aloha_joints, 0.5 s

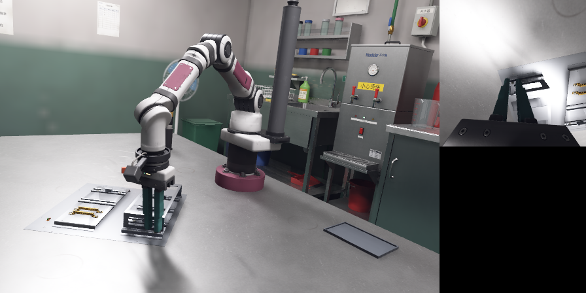R joints -30 58 70 -19 68 157, 422 237 35, -9 -6 -99, 56 -83 0, 13. Camera 711 862 376, -57 -79 -22, -82 56 10
[-0.519, 1.006, 1.227, -0.338, 1.181, 2.747, 0.16]

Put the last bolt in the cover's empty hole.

[-0.518, 1.013, 1.232, -0.334, 1.167, 2.749, 0.16]
